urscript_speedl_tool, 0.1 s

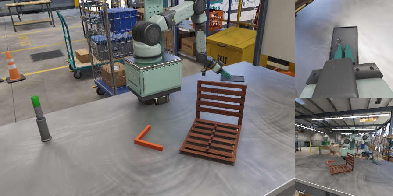R 496 634 1551, 78 62 -9, -11 0 -99, 11. Camera 656, -3 44 90, 100 6 0

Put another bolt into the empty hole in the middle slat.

speedl(in_tool([0.000, 0.000, 0.000, 0.00, 0.00, 0.00]), a=5)
rq_move(236)
